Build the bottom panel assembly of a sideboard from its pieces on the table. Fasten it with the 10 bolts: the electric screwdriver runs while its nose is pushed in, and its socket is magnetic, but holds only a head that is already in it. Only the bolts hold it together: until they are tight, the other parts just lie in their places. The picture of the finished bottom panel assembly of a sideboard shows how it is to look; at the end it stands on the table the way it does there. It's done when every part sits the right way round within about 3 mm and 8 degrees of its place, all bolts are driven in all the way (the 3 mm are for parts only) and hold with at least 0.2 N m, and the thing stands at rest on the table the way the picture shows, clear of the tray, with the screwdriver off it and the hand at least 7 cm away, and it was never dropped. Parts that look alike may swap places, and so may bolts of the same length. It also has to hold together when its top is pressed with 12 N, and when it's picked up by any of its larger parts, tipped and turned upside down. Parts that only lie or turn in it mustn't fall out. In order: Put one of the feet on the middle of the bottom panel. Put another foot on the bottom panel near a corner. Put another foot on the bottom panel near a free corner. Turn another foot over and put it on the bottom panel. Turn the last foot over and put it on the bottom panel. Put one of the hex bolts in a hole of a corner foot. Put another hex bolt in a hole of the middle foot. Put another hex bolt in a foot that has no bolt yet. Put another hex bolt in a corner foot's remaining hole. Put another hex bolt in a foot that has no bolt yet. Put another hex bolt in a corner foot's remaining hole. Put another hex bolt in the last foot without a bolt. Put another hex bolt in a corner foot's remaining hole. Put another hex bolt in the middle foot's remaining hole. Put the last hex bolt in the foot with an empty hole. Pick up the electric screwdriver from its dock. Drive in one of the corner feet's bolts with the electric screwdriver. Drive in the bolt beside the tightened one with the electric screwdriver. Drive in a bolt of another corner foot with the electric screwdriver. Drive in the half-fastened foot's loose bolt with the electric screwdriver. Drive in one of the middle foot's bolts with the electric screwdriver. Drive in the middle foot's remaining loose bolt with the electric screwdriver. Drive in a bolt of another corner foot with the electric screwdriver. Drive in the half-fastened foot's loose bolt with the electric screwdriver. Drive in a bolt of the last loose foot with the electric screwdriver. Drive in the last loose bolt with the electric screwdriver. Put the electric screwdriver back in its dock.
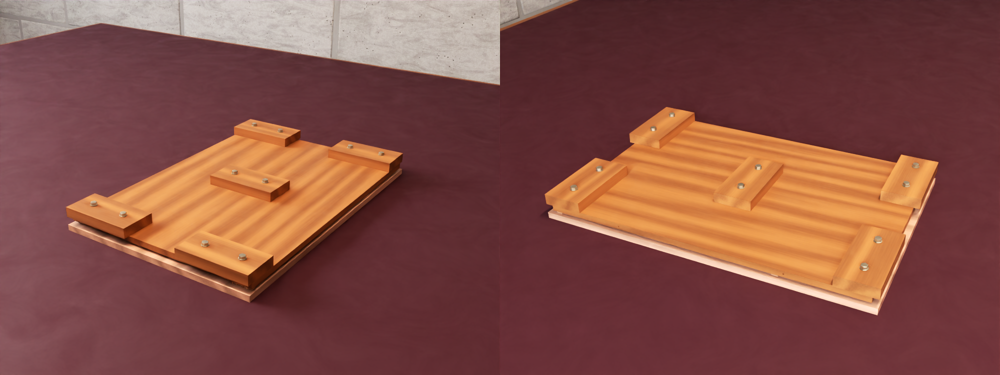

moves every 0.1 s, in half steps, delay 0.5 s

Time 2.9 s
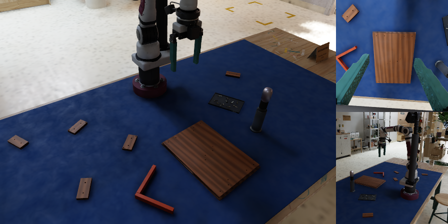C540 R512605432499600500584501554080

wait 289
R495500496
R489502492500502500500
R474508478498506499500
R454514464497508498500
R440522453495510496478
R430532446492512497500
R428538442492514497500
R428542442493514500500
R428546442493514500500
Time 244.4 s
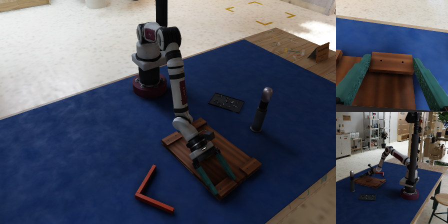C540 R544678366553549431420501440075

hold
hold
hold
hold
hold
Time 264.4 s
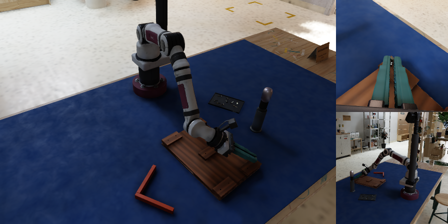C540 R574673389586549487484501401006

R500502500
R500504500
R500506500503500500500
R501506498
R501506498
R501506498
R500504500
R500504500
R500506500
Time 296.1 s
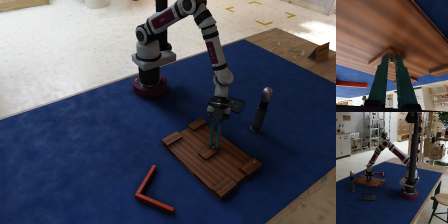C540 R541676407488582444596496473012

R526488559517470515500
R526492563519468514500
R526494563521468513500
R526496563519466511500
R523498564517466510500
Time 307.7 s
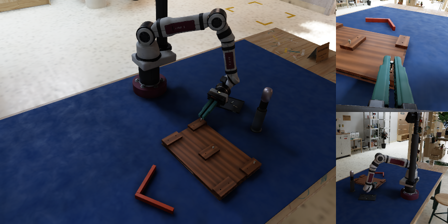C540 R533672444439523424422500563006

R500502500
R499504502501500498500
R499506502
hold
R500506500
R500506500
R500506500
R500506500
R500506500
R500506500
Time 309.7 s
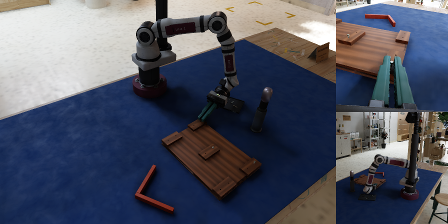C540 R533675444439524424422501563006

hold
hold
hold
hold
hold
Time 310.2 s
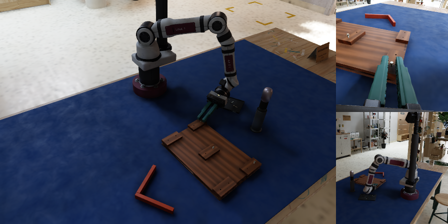C540 R533676444439524424422501563012

hold
hold
hold
hold
hold
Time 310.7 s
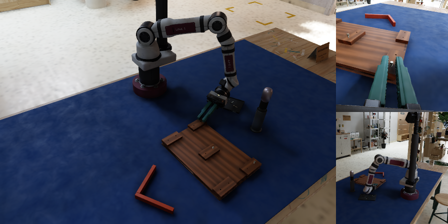C540 R533676444439524424422501563012

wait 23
R500494500
R500484500
R500478500
R499480502501502496500
R498478506504506491500
R497472515507512483500
R497468520509516477500
R499474524510518473500
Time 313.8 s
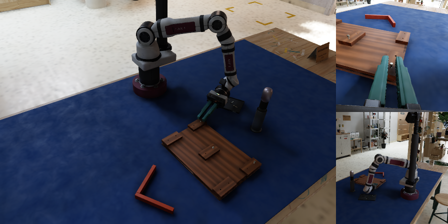C540 R533675444439524424422501563012

R503482527511520468500
R506488529511522468500
R510494530511522468500
R513498529510522470500
R518502530510522470500
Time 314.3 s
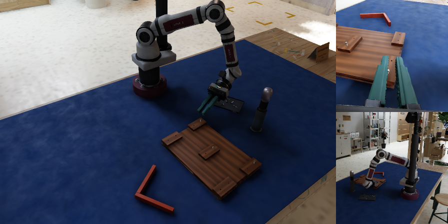C540 R532668446438532429426505567012

R520504530510522470500
R523506529508524469500
R526508529508524469500
R530510530508524469500
R533510529508522469500
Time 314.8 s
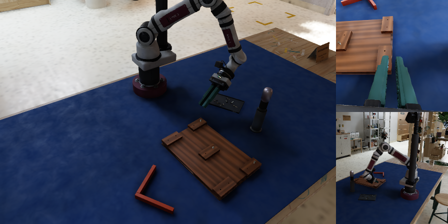C540 R534664454439558446444518581012

R536510529506524468500
R538510526506524468500
R541510525506524468500
R543510522507524470500
R545510520507526470500
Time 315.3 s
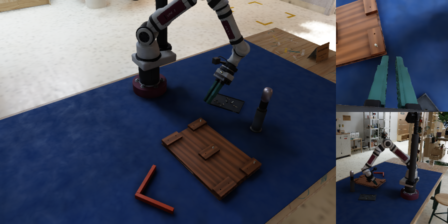C540 R540666461447575460465523591012

R546510519505526469500
R547510517505524469500
R548510515505524469500
R551510512505526469500
R550512509505526469500
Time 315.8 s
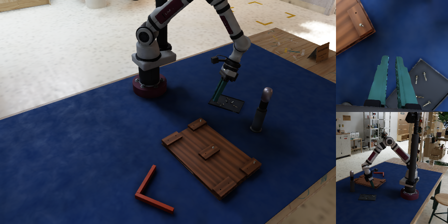C540 R551668468466591476495524597012

R550514507505526469500
R549514504504526471500
R548516503504526471500
R544522500504524471500
R536522499502520477500
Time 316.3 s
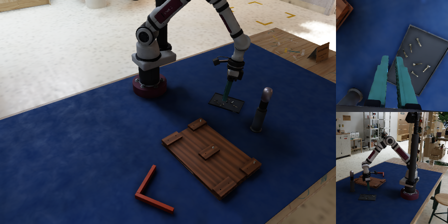C540 R563671472486598485523518596012

R524518498502514484500
R514510501
R506504499501502496500
hold
hold
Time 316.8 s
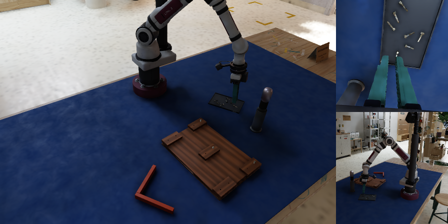C540 R576675473509599490548505588012

hold
hold
hold
hold
hold
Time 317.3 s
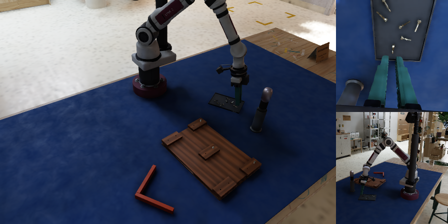C540 R579677473516598490554500584012

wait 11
R499502502
R495506504
R490510507
R485514511500502500500
R483518513
R485518511500502500500
R490516507
R495512504
R497508500
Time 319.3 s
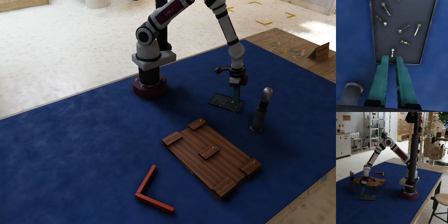C540 R578679474516598490554500584012

R500504500
R500502500
R500502500499500502488
hold
R500502500500500500500
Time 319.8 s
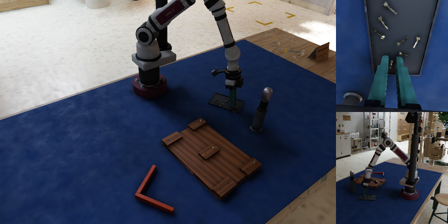C540 R575683476516598490555500583012

hold
hold
hold
hold
hold
hold
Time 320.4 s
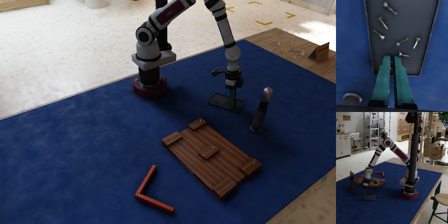C540 R575683476515598489555501584006

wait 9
R500500500
R500492500
R500484500
R496480499500498503500
R488482499500494507500
R476476495498486513500
R466470492497480520500
R458472489495476526500
R455476487496474529500
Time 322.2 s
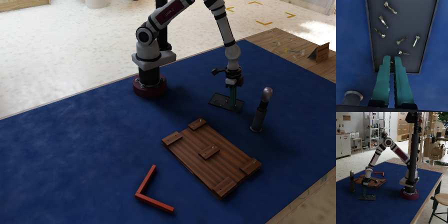C540 R575681476515598489555501584006

R452480485495474531500
R453482483495474531500
R453484480495474531500
R453484476496474532500
R455486474496474532500
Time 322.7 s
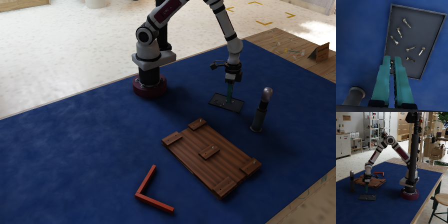C540 R567675474502599488540510591006

R455486474496474532500
R454486471496474532500
R455488470495476534500
R456488468495476534500
R458488466495476534500
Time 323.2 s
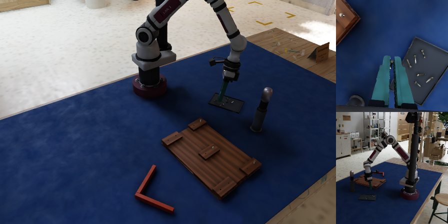C540 R555670469479596483514520597006

R459488465495476534500
R462490464495478534500
R464492464495478534500
R467492464495478534500
R468492462495478534500
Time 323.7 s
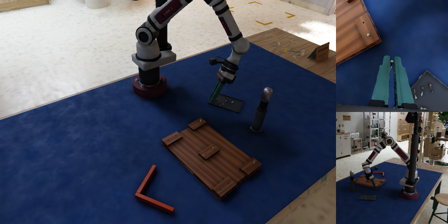C540 R545667463460588475489523597006

R471494462494480535500
R473498463496482536500
R474502464496482536500
R477508463493482537500
R480514466493482537500
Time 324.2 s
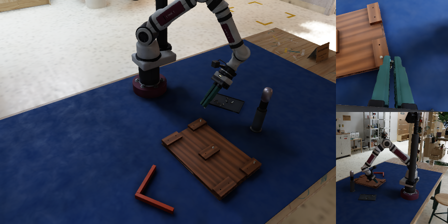C540 R535664453441571461462518591006

R486524468492484534500
R488532472493488530500
R493530480496490522500
R495522489498494513500
R499512494
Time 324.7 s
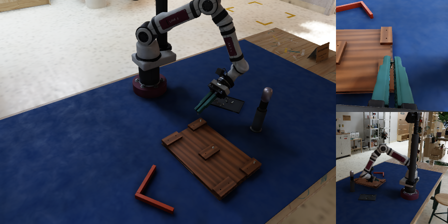C540 R528665444430551450446507584006

hold
R500500500500498500500
hold
hold
hold
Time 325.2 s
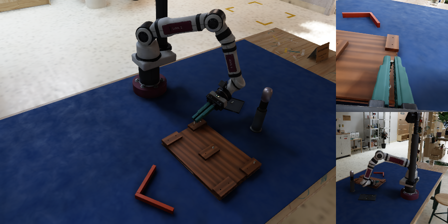C540 R526671438425531441437497578006

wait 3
R500502500
R500504500
R500506500497500500500
R500506500
R500506500
R500506500
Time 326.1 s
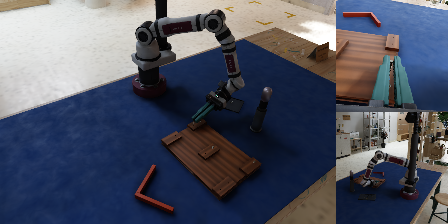C540 R526672438426530440437497577006

R500506500
R500504500
R500504500
R500506500
R500506500
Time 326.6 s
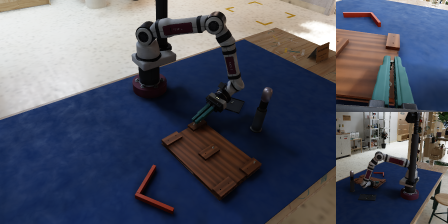C540 R526673438426530440437498577006

R500506500
R500506500
R500506500
hold
R500502500500500500515
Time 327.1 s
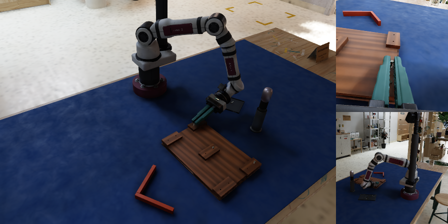C540 R526674438426529440437498577006

R500500500500500500506
hold
hold
hold
hold
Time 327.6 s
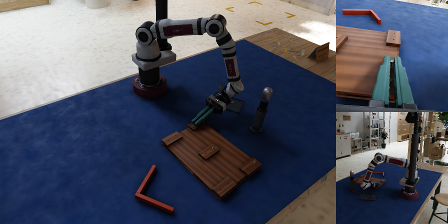C540 R525676438426530440437498577006

hold
hold
hold
hold
hold
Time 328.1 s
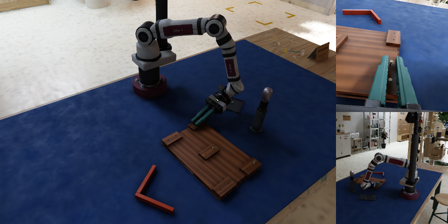C540 R525676438426529440437498577012

hold
hold
hold
hold
hold
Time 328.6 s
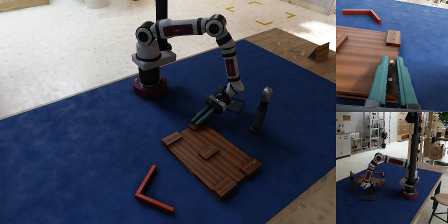C540 R525676438426529440437498577012

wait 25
R500496500
R500486500
R502480501501500498500
R505484504502500497500
R508488509506500495500
R520486517511500488500
R528484526517500480497
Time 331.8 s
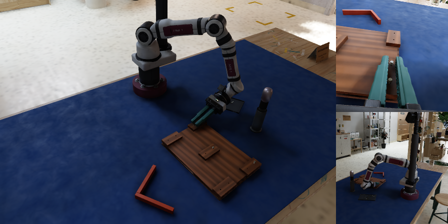C540 R525675438426530440437498577012

R536486532522498474500
R540488534524498471507
R541490535524500471500
R540494537524500471500
R540496537525500469500
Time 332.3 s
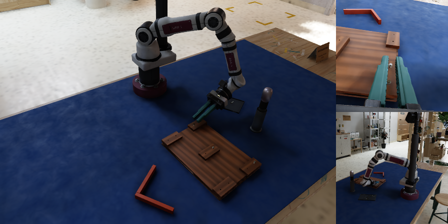C540 R528671440427536441436497577012

R540498537527498470500
R540500537526498472500
R540502537526498472500
R541502535527500470500
R540504537527498470500
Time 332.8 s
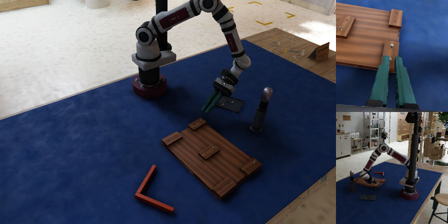C540 R538668449441563450434498575009

R540504537527498470500
R540506537528498471500
R541508535528498471500
R543508536528498471500
R542510538528498471500
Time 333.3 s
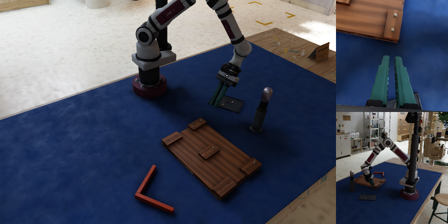C540 R547668457459584464433499574009

R542514538528498471500
R543516536528498471500
R541516535528498471500
R540518537528496471500
R538520536526496472500
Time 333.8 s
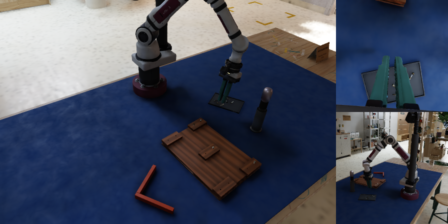C540 R558669468485598487431499572009

R538522533525498473500
R534520528522498477500
R524516518517498483500
R513510509510500490500
hold
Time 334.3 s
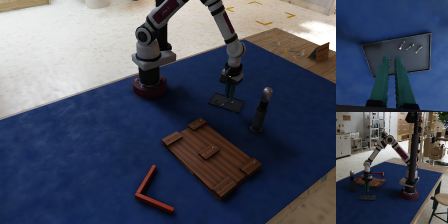C540 R569673477509599511429499570009

hold
hold
hold
hold
hold
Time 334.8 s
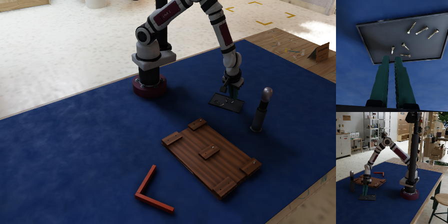C540 R576678483525593527427500569009

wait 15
R498504499
R498508496501500498500
R493514492501502498500
R490518490501502498500
R492518491501502498500
R495516496
R498510499
